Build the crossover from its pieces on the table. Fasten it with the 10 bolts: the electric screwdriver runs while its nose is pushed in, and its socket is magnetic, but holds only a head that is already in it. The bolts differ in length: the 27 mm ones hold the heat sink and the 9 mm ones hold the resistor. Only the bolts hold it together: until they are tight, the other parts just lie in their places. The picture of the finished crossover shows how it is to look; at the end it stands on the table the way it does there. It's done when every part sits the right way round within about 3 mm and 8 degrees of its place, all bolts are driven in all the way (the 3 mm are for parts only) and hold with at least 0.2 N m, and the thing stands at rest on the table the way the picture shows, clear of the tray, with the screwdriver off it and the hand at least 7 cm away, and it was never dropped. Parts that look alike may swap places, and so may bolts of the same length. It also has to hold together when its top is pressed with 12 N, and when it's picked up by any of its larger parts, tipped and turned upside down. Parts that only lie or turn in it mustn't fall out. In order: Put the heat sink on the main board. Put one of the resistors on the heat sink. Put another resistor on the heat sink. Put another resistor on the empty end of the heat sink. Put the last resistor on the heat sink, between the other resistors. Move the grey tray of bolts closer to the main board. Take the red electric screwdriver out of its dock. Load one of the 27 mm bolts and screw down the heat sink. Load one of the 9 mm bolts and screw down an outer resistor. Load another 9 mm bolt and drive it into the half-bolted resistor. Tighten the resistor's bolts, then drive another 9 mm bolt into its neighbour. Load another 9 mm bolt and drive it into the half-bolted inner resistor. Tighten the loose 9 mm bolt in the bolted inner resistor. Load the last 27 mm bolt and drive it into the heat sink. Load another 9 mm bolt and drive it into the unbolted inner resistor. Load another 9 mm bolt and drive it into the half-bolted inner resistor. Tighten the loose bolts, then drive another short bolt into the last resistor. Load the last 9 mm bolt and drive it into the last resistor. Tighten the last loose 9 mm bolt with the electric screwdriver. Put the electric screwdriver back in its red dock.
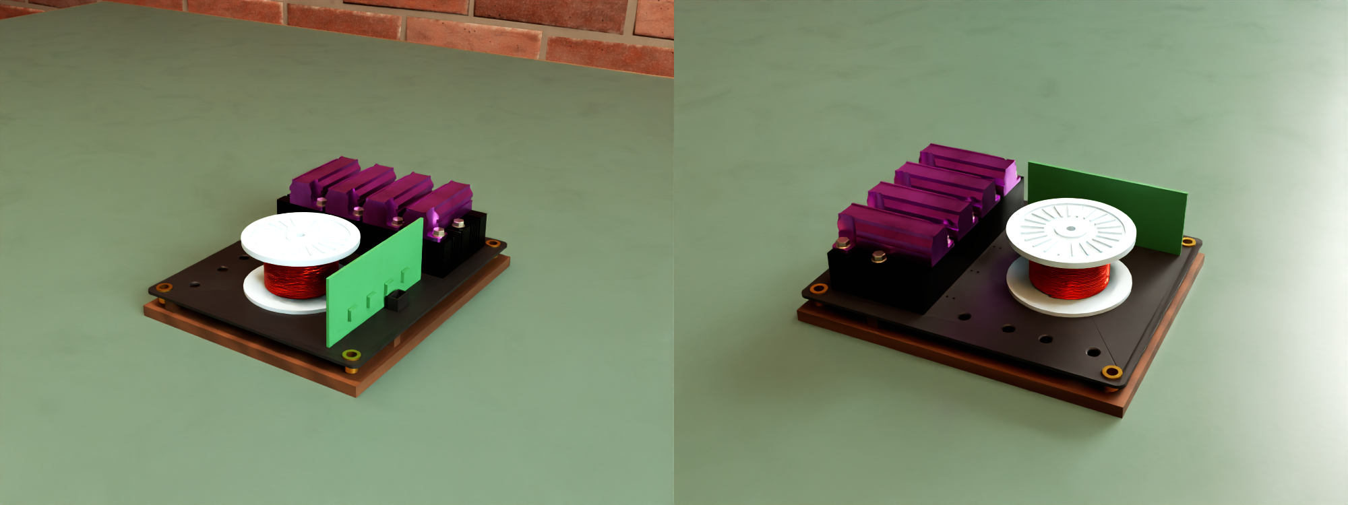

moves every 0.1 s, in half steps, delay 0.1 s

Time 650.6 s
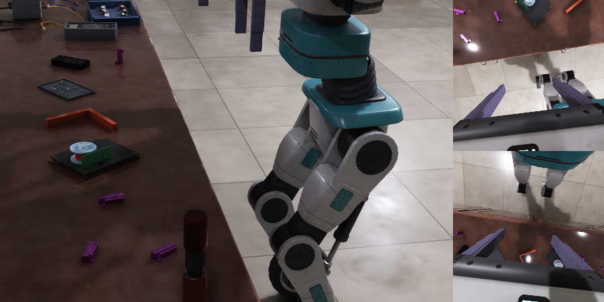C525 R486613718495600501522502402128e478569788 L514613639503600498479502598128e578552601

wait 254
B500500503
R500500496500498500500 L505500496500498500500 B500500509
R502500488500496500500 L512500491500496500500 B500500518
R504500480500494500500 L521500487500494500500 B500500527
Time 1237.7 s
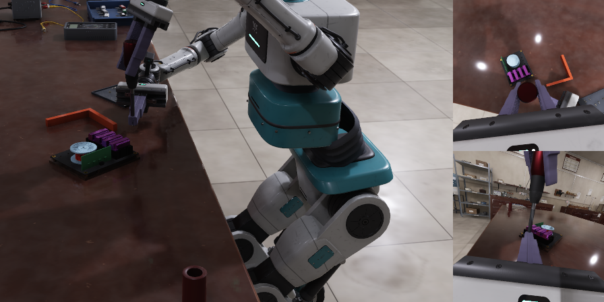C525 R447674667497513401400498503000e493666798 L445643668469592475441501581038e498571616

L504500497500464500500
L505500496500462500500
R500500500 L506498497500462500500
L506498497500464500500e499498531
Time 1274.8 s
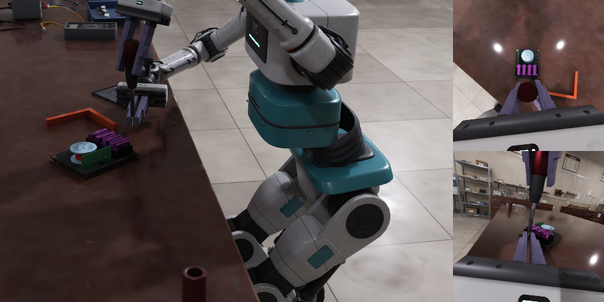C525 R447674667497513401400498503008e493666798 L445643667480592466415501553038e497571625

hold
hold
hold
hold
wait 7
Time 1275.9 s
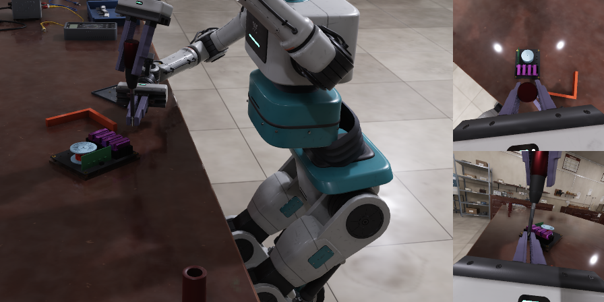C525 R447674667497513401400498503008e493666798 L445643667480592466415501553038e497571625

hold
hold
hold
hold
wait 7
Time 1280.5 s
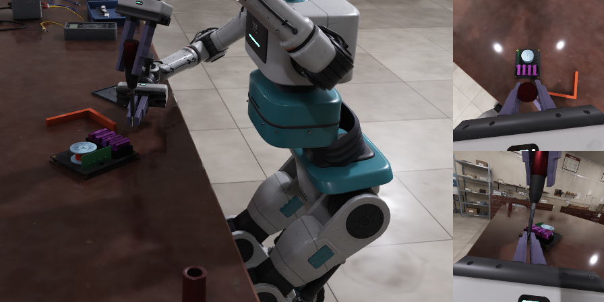C525 R447674667497513401400498503008e493666798 L445643667480592466415501553038e497571625

hold
hold
hold
hold
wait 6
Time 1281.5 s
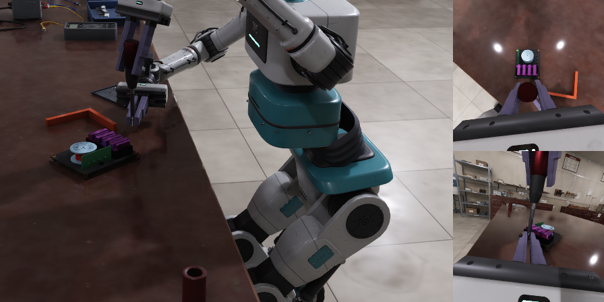C525 R447674667497513401400498503008e493666798 L445643667480592466415501553038e497571625

hold
hold
hold
hold
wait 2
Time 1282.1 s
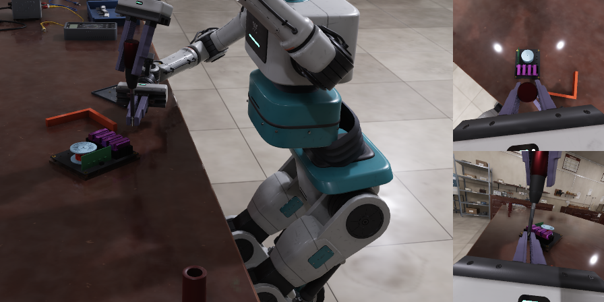C525 R447674667497513401400498503008e493666798 L445643667480592466415501553038e497571625

hold
hold
hold
hold
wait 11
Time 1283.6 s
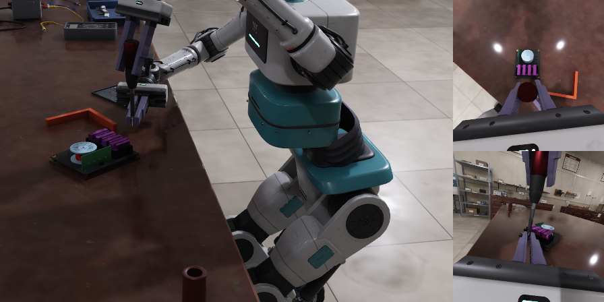C525 R447674667497513401400498503008e493666798 L445643667480592466415501553038e497571625

hold
hold
hold
hold
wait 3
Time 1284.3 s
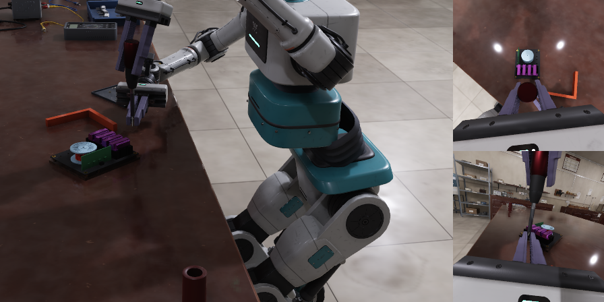C525 R447674667497513401400498503008e493666798 L445643667480592466415501553038e497571625

hold
hold
hold
hold
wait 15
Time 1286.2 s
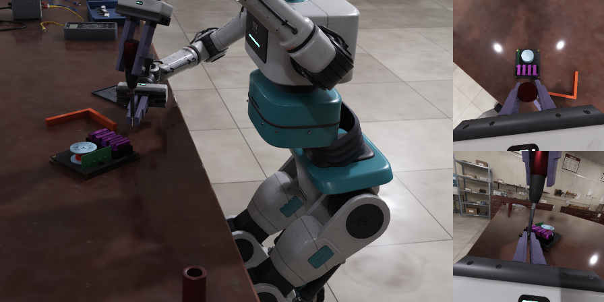C525 R447674667497513401400498503008e493666798 L445643667480592466415501553038e497571625

hold
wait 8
R501500507 L500492500
R501498519 L500482500
R499496538506500501500 L499468493501512498500
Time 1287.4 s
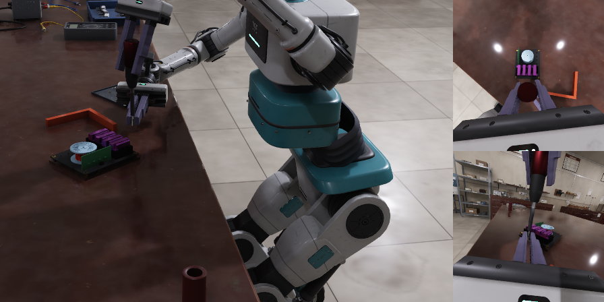C525 R447674669497513401400498503008e493666798 L445642667480592466415502553038e497571625

R496494557515500501500 L498458483503528495500
R489494574528500504500 L493462462505546496500
R480496590540498506500 L490472444505560496500
R473496599549496506500 L490484435505568496500e530514384
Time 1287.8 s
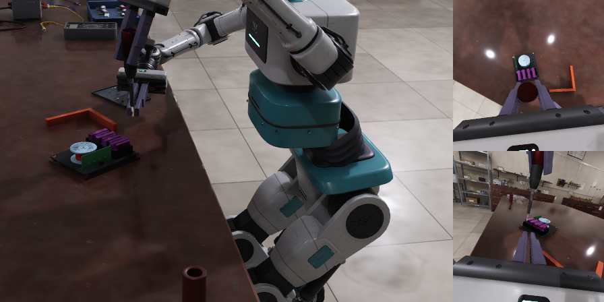C525 R445673685496533406400494502008e495649810 L444633659473593476438502578038e502570609

R468496603553496507500 L490494435501570498500
R465498604557494509500 L489504437499570502500
R465498604560494508500 L489514441498566504500
R464498606561494506500 L492528457497552505500
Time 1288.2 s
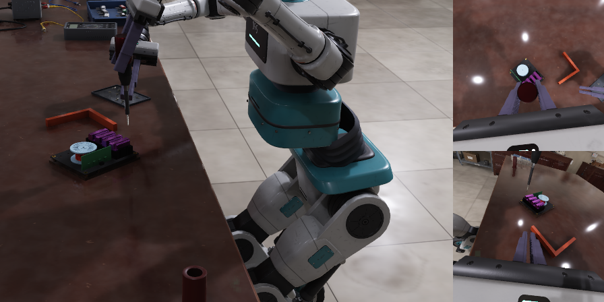C525 R438674705496564424401489496008e495637813 L442634645464593492480501598038e507576589

R461498609562492504500 L497540476499536506500e521536450
R457498611564490503500e448482469 L500536491499520502500
R457496611567488503500 L500526496
R457502611568486501500 L501512498
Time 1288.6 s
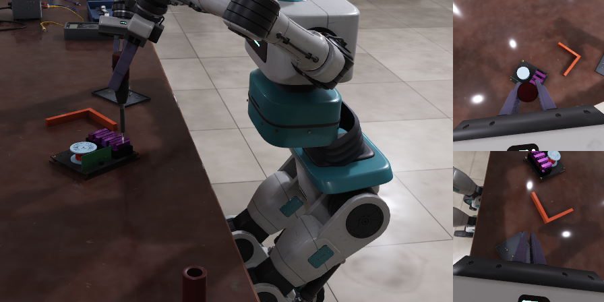C525 R430674729496592461402490485008e488632810 L441641640460592500504502600038e511583577

R459514608569486499500
R471528582558488498500
R484542553542492498500
R492542527525494500500
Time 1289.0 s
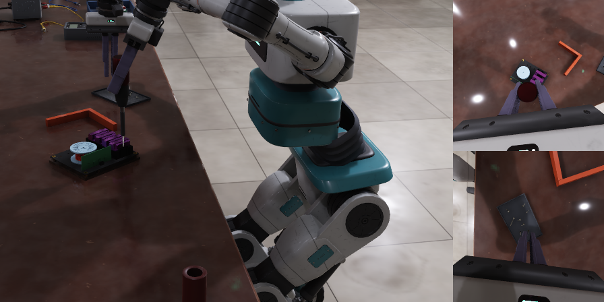C525 R422680751499600508403501474008e477630801 L442643640461592500504502600038e511584577

R498532508
R500518500
R500506500500500500500
hold
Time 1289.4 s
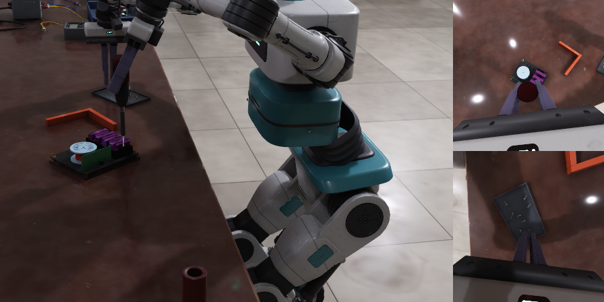C525 R422685752498599512404502473008e476632800 L442643640461592500503502600038e511584577

hold
hold
hold
hold
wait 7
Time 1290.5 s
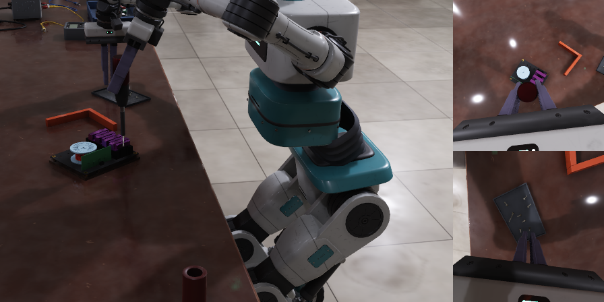C525 R422685752498599512404502473008e476632800 L442643640461592500503502600038e511584577

hold
hold
hold
hold
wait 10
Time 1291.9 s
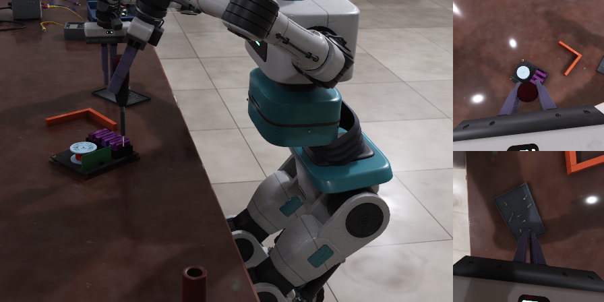C525 R422685752498599512404502473008e476632800 L442643640461592500503502600038e511584577

hold
hold
hold
hold
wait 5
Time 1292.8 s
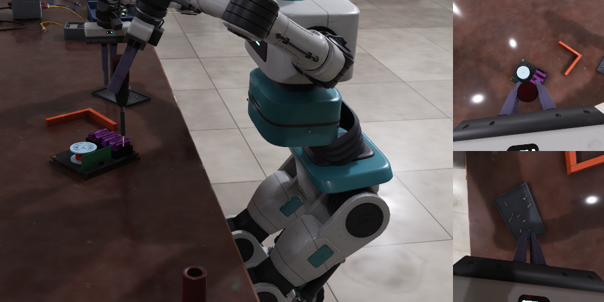C525 R422685752498599512404502473008e476632800 L442643640461592500503502600038e511584577

hold
hold
hold
hold
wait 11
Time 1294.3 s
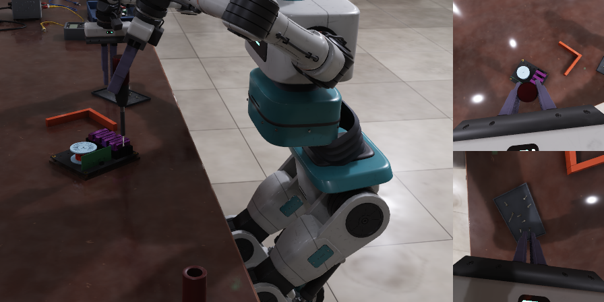C525 R422685752498599512404502473008e476632800 L442643640461592500503502600038e511584577

hold
hold
hold
hold
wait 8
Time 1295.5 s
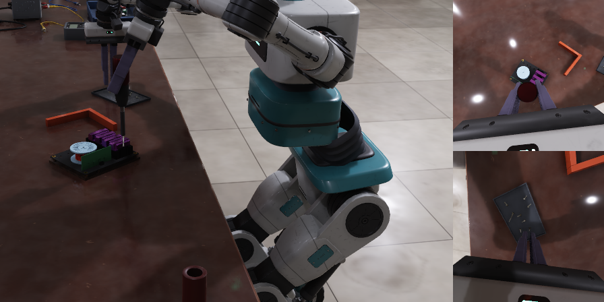C525 R422685752498599512404502473008e476632800 L442643640461592500503502600038e511584577

hold
hold
hold
hold
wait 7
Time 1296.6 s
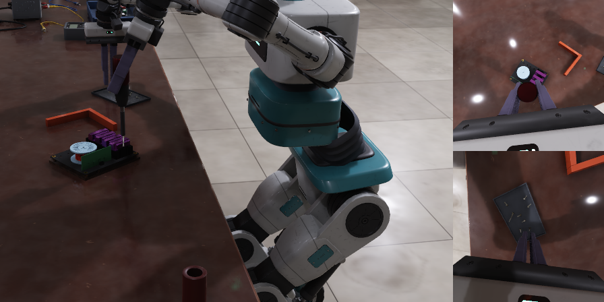C525 R422685752498599512404502473008e476632800 L442643640461592500503502600038e511584577

hold
hold
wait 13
R500502500 L500500500
R500504500
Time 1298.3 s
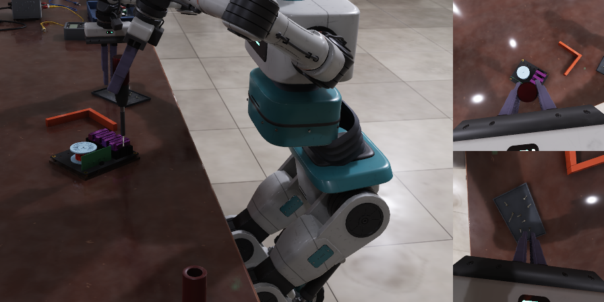C525 R422685752498599512404502473008e476632800 L442643640461592500503502600038e511584577

R497508501500496500500 L499502502
R497512501501494498500 L499502502
R500514500501494498500 L499504502
R501516498500494500500 L500504500
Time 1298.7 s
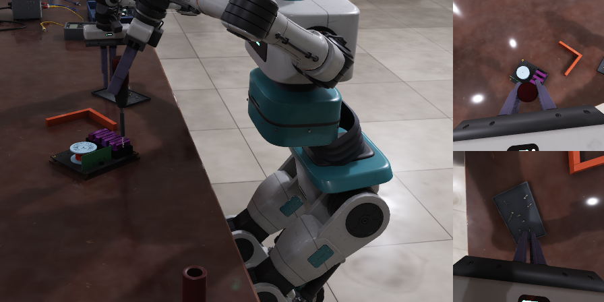C525 R421687752499599512405503469008e476632800 L441644640461592500503502600038e510584577

R500516500 L498502499
R502514501
R502512501 L498500499
R500508500 L501498498
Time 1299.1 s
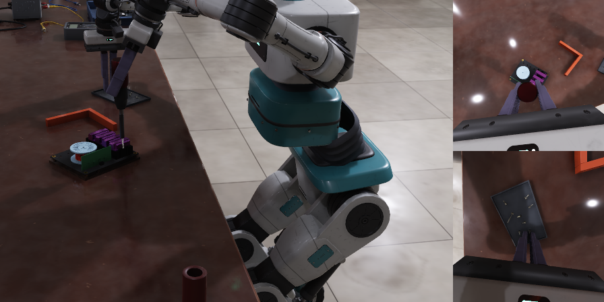C525 R422690752499599512405503468008e477633800 L441644640461592500503502600038e510584577

R498504499500500500492 L503498499501500503500
L504498502
L501498503
L496498503
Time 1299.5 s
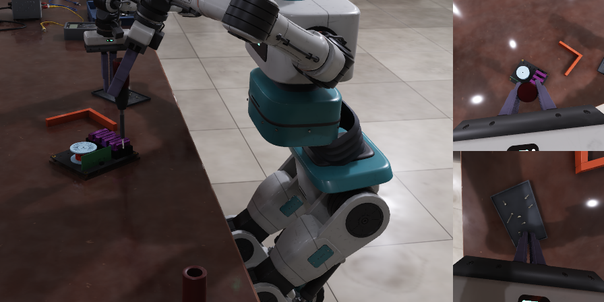C525 R422690752498599512405502468002e477633800 L441645640460592500503501600038e511585576

hold
L497500496
L500500496
L504500497
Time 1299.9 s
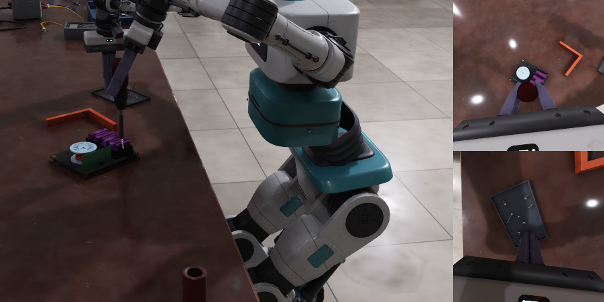C525 R422690752498599512405502468002e477633800 L441645640460592500503501600038e510585576

L504498502
L502498505
L497498505
L496498500
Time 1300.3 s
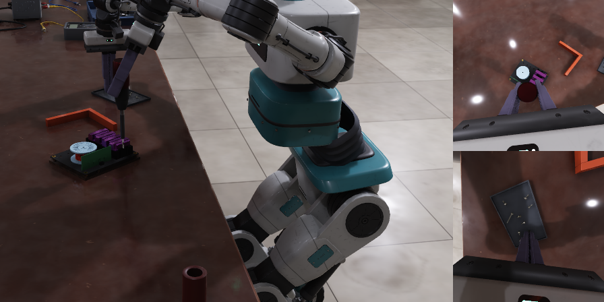C525 R422690752498599512405502468002e477633800 L441645640460592500503502600038e511585576

L496500495
L500500496
L505500498
L507500504
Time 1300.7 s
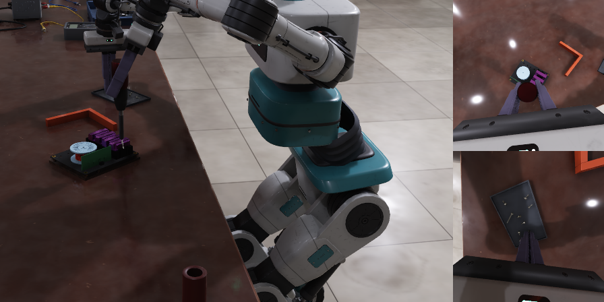C525 R422690752498599512405502468002e477633800 L441645640460592500503501600038e511585576

hold
L499502502
L496502498
hold
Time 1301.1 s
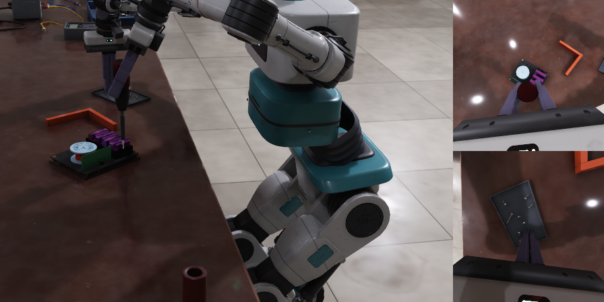C525 R422690752498599512405502468002e477633800 L442646640460592500504502600038e511585576

hold
hold
hold
hold
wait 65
